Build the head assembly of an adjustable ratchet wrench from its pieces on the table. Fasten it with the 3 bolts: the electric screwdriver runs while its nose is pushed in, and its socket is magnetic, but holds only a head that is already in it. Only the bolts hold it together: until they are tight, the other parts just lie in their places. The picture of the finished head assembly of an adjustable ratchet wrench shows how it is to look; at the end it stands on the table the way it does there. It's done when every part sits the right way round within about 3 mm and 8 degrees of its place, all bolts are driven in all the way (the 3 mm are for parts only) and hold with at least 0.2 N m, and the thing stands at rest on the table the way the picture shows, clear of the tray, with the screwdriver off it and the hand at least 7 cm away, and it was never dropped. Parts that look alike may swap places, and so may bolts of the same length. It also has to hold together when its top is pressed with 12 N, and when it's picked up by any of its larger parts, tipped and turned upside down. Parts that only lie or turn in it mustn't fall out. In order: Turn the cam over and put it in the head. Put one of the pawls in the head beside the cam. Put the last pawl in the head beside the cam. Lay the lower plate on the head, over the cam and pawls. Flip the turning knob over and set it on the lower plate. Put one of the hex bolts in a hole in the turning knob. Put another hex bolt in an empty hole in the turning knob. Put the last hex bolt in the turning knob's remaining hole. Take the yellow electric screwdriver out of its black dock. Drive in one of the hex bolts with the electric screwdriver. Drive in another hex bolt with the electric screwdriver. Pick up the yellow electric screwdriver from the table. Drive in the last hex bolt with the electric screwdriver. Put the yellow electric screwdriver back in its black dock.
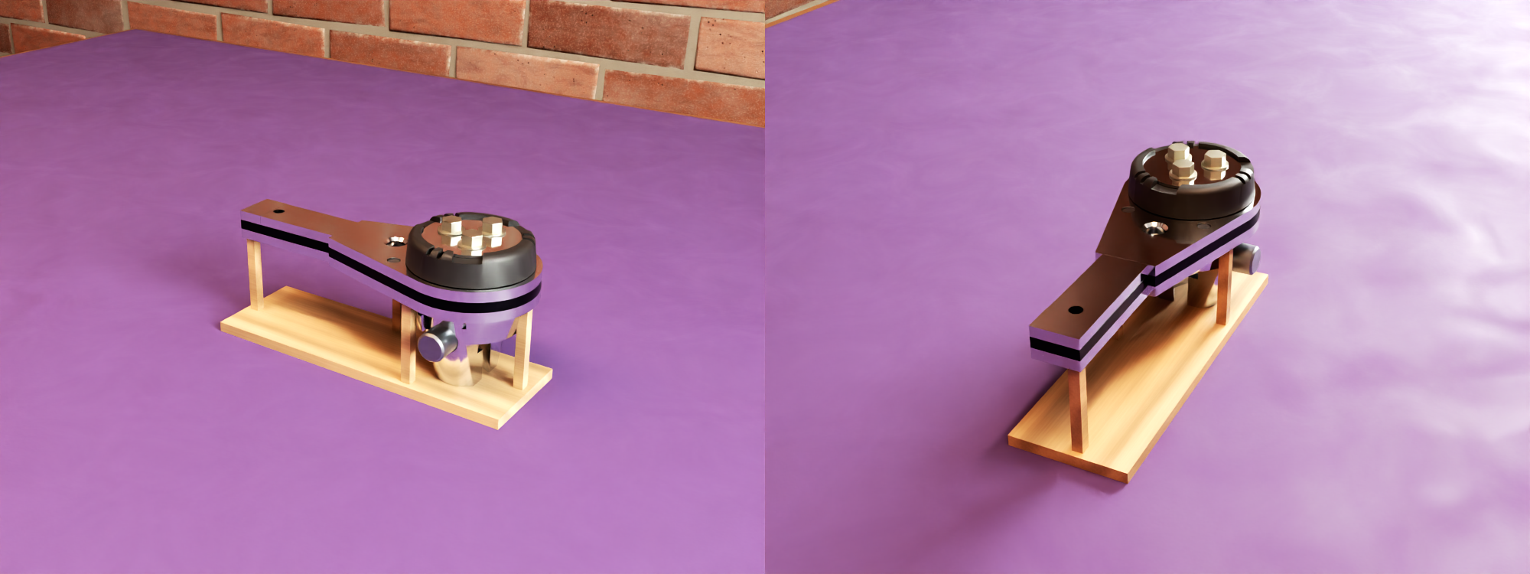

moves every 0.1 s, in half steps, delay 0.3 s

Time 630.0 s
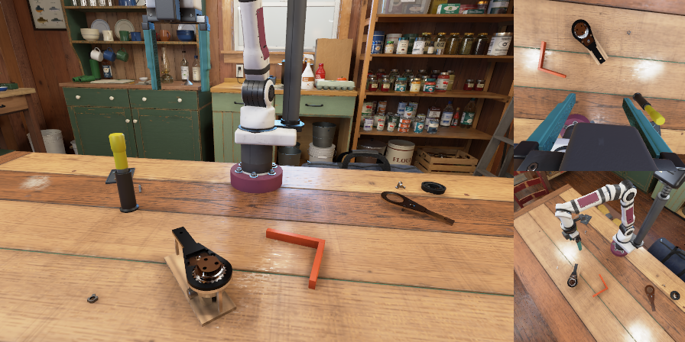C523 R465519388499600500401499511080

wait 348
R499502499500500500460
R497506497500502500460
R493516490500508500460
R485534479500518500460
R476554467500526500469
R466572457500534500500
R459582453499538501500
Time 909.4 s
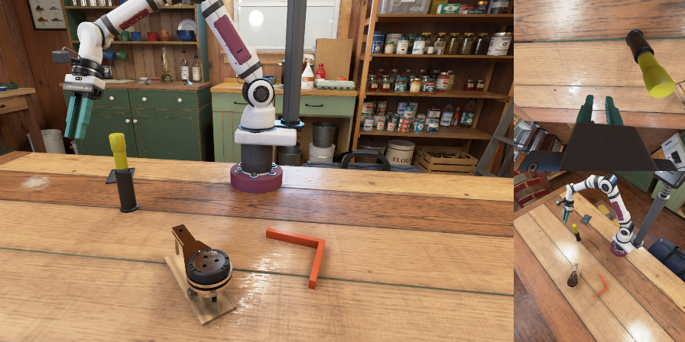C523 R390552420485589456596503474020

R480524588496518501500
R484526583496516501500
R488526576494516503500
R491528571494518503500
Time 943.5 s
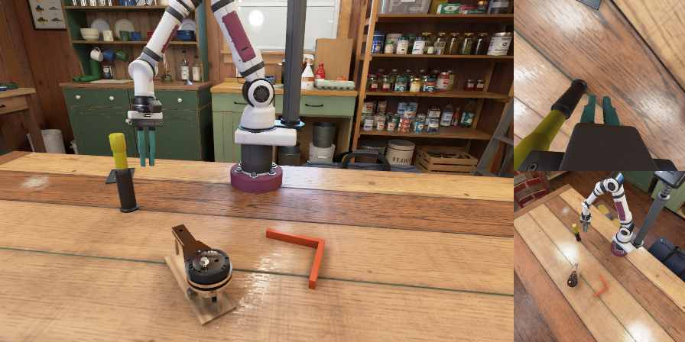C523 R424577439498598482584512553011

R429528556509572494500
R429530556509572494500
R425532558510574496500
R425532555510572496500
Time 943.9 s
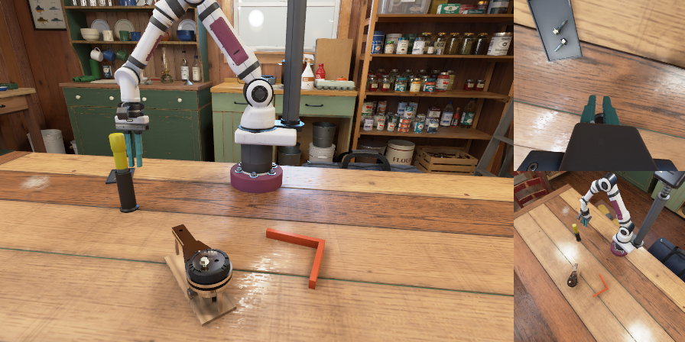C523 R408583453497599490600503496011

R430528549508566497500
R443522539507552499500
R460516528506536500500
R476518515504520501500
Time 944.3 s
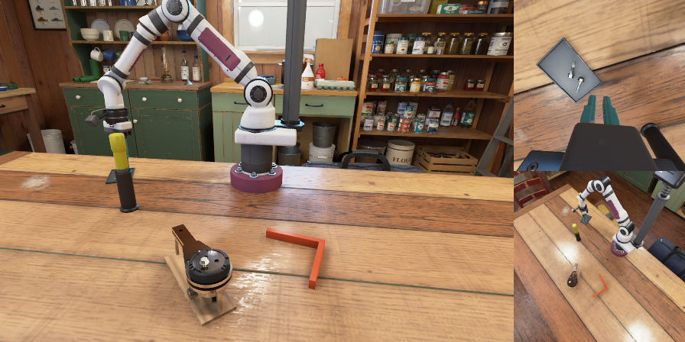C523 R393589465499600497585499447011

R489524508
R497522503501502501500
R500512500
hold
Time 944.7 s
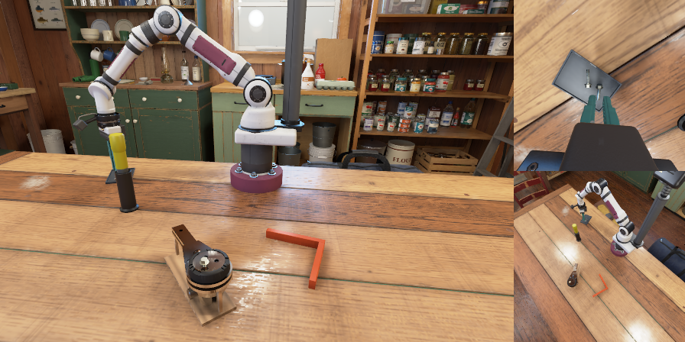C523 R386593470500600500570500429011

hold
hold
hold
hold
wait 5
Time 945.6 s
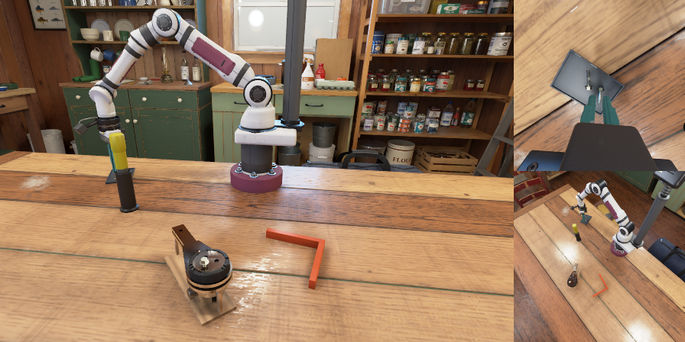C523 R386595470499600500570501429011

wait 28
R500504500
R500506500
R501512501
R503520500500502500500
R503518500
R500512500
R500506500
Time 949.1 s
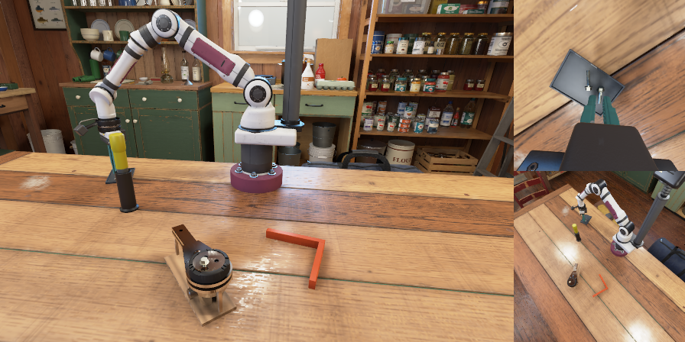C523 R386597470499600500570501429011

hold
hold
hold
hold
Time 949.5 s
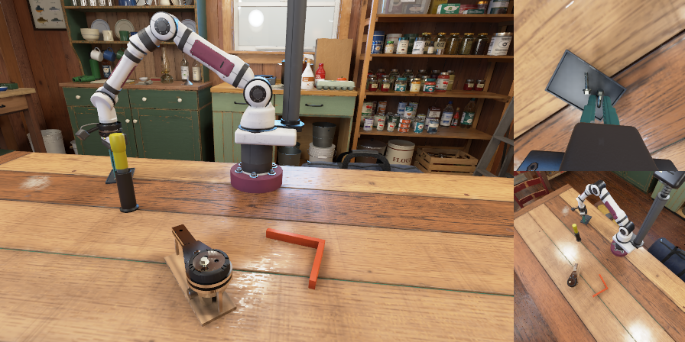C523 R386600470499600500570501428011

hold
hold
R500500500500500500489
hold
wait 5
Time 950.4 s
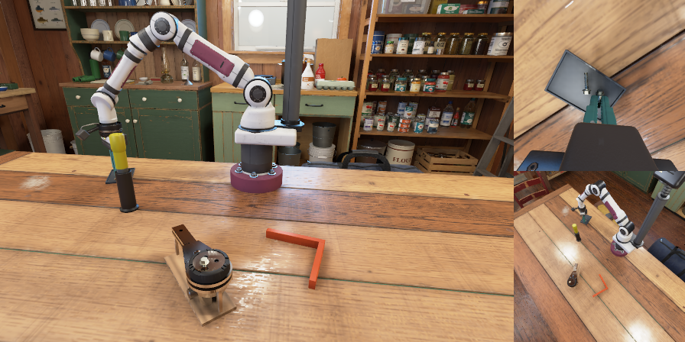C523 R386600470499600500570501428005

R503498500
R506498497
R509498494
R509500494
R506500497
hold
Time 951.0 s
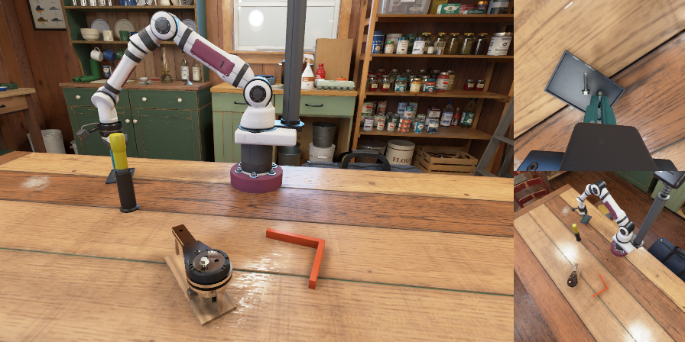C523 R387600470499600500569501428005

hold
hold
hold
hold
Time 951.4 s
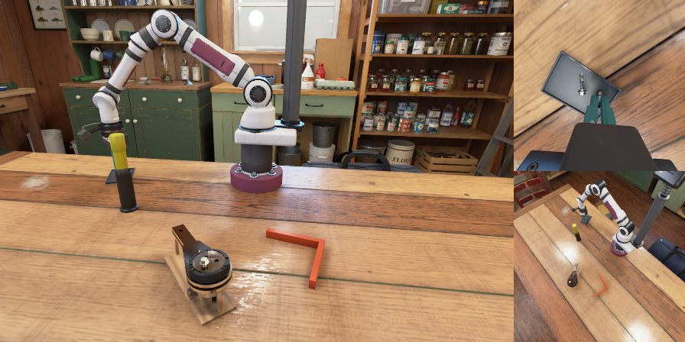C523 R388600469499600500570501428005

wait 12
R500500500500500500514
R500500500500500500506
hold
hold
R500498500
R501488499
R501476499499500501500
R500476500493500507500
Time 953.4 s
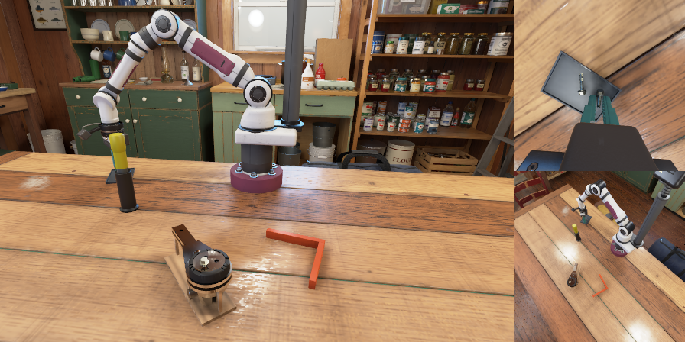C523 R388600469499600500570501428011

R501484501486500514500
R503488500473500524500
R503486500464500532509
R504486504462500535500
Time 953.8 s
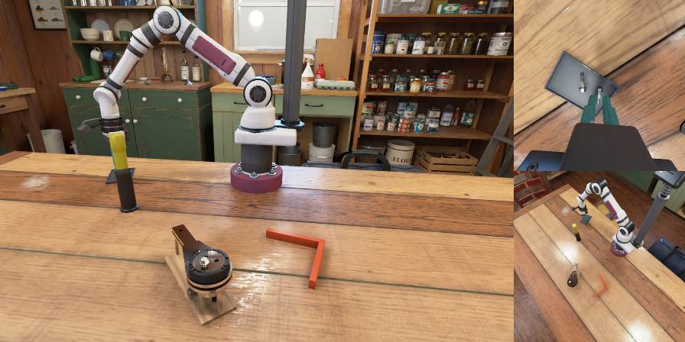C523 R388596469498600499570501428011

R506494506463500537500
R504498504466500537500
R501502504466500537500
R500506506467502535500
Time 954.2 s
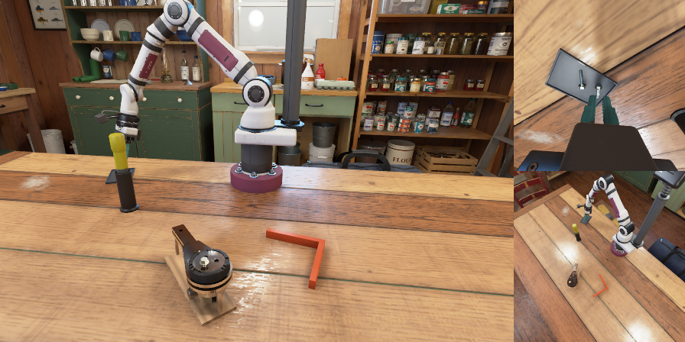C523 R389593469476594476570499428015

R497506506476502530500
R497502506487500518500
hold
hold
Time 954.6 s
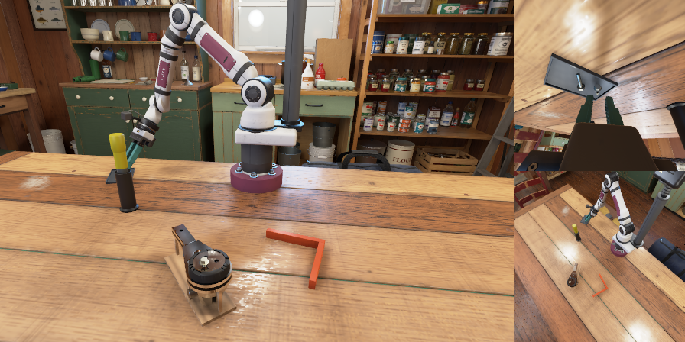C523 R391594470457579456570499428020

hold
hold
hold
hold
hold
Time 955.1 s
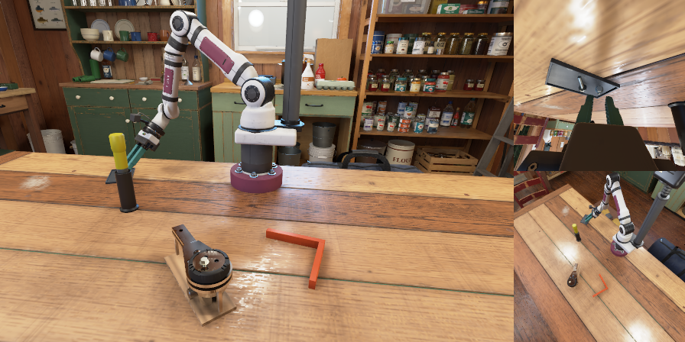C523 R390594471448570450570500428020

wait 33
R500502500
R499506499
R499514499499500501500
R500520500
R499518501
R497512500
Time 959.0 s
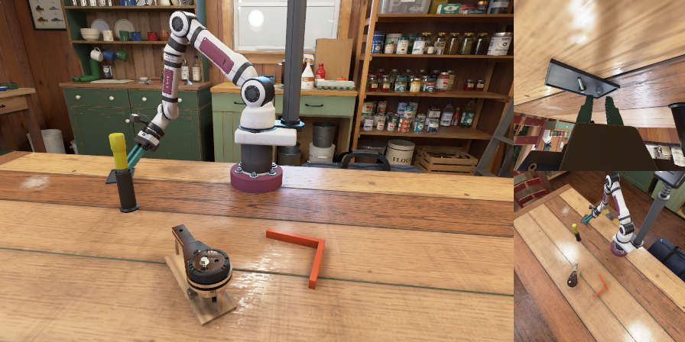C523 R390595471448569450570500428020

hold
R500502500
hold
hold
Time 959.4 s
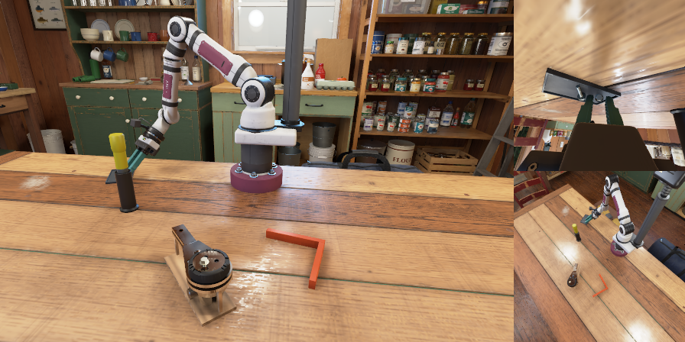C523 R390598471448569450570500428020

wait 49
R500500500500500500480
hold
hold
hold
hold
hold
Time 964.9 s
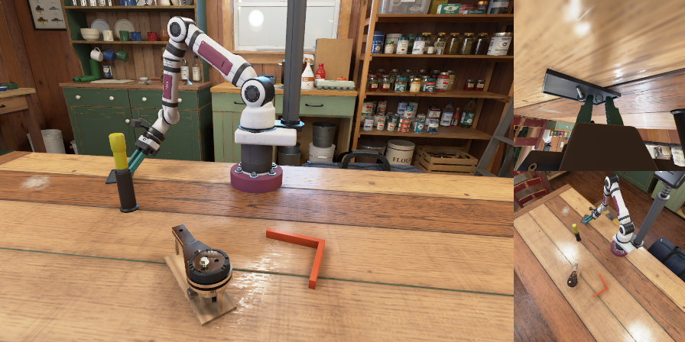C523 R390599471448569450570500428020

R500498500
R500488500
R500476500
R500466500
R499460499501498501500
R500462497503494500500
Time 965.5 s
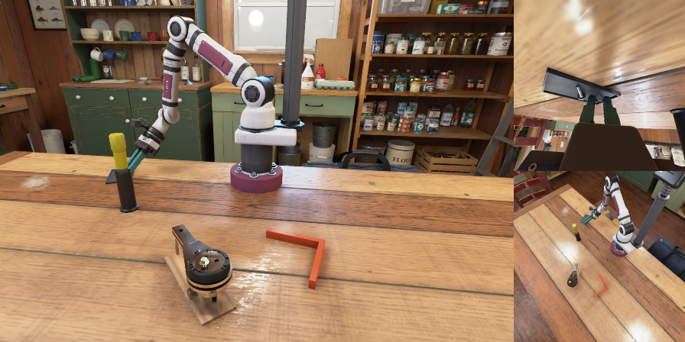C523 R390598471448569450570500428013

R500468494507490499500
R501468490511486500500
R501462487514482500500
R500458486514480500500
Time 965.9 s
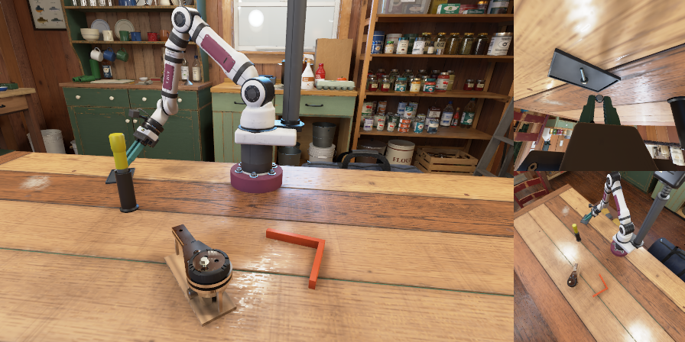C523 R390590470448570450571502429013

R500458483516480501500
R502458482516480501500
R502458479516478499500
R499460476514478500500
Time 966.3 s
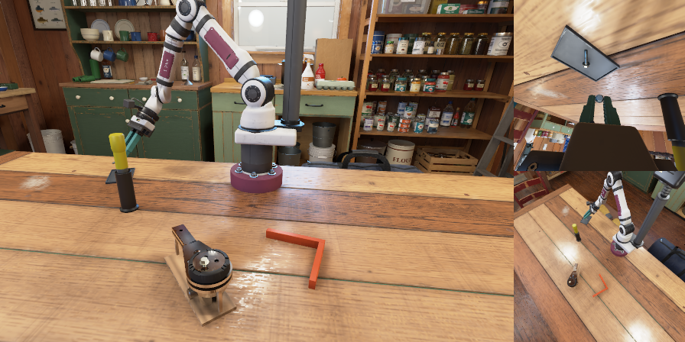C523 R390583468454574451577507437013

R499460473516478501500
R500460466516478501500
R499462462514480503500
R502464456514478503500
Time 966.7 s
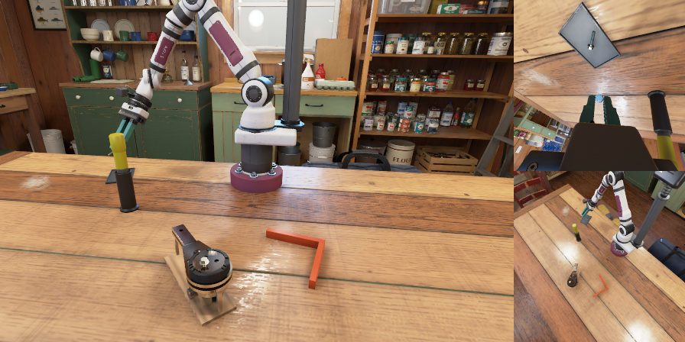C523 R390573464461580455587515453013

R502464451514478503500
R505466445514478503500
R506468441514478503500
R507470434514478503500
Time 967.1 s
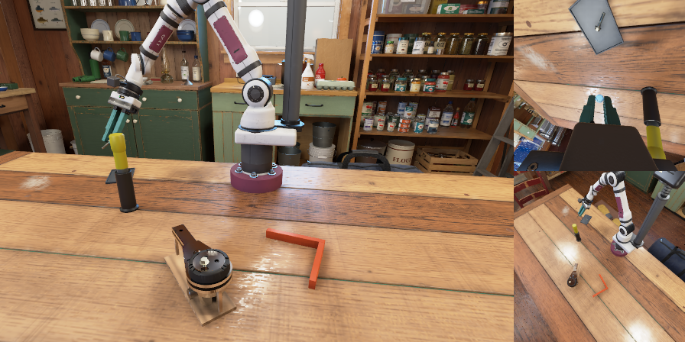C523 R390565456467585459593522469013

R510472431514478503500
R515472427513478504500
R519474422513478504500
R523476418513478504500
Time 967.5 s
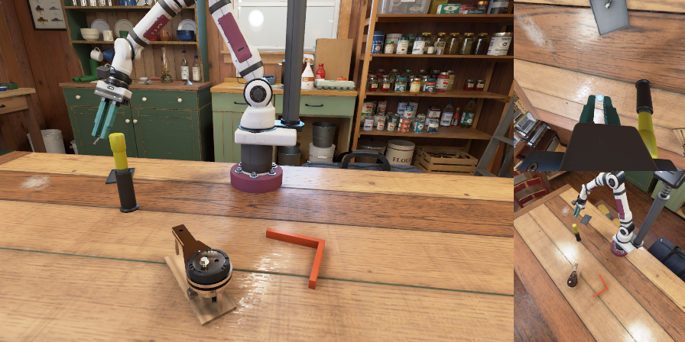C523 R391558443471589464596526487013

R527478414513478504500
R532480410513478504500
R539482408513478504500
R544484408511476503500
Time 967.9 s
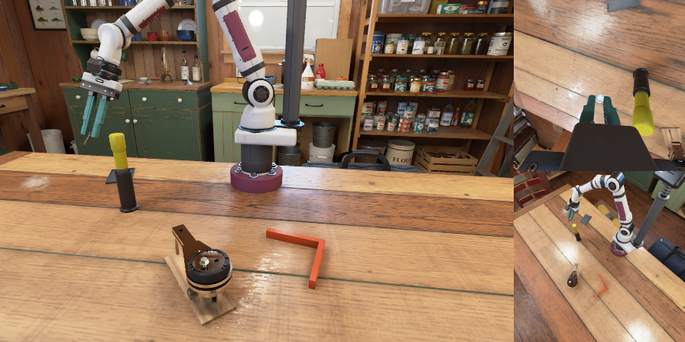C523 R394553429473591469596529503013

R550488408511476503500
R557492410513478504500
R563494410513478504500
R565494413513476504500
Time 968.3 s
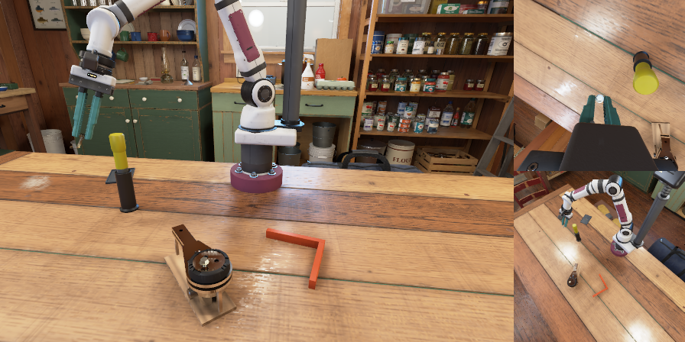C523 R402548407474593476592532524013

R571496415513476504500
R575496420511478506500
R577498424511478506500
R580502430513476504500
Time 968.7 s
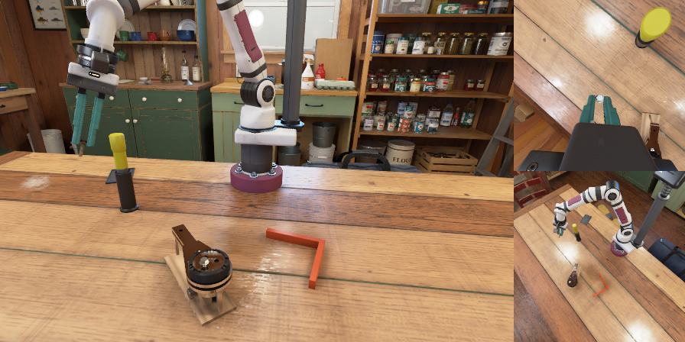C523 R415546388474595482585532542013

R582504435513476504500
R582508441513476504500
R581510448511478506500
R579512455511478506500
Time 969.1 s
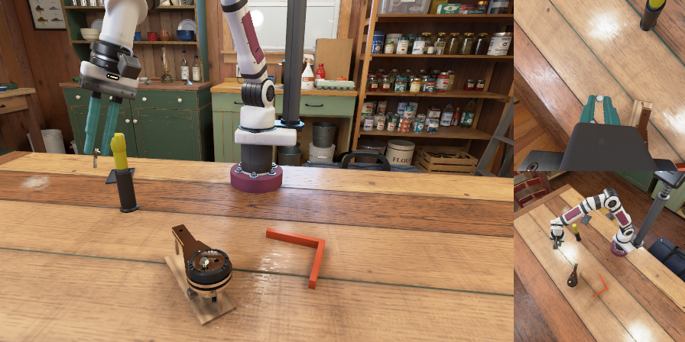C523 R431545371471595487575531558013

R577514458514476506500
R574516464514476506500
R568518469511478506500
R565518475513478507500
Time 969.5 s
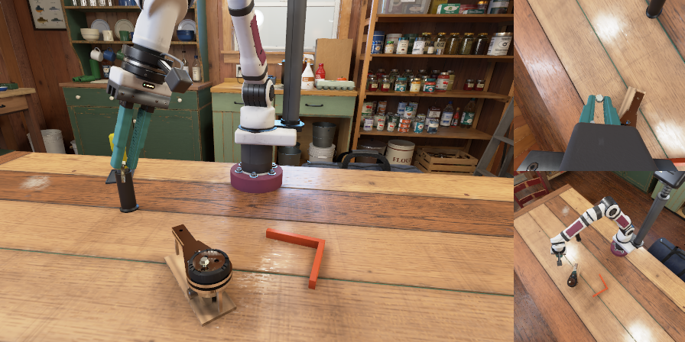C523 R448547360468594491563529572013

R560518478513478507500
R554520480511478509500
R551522483511478509500
R545522486511478509500
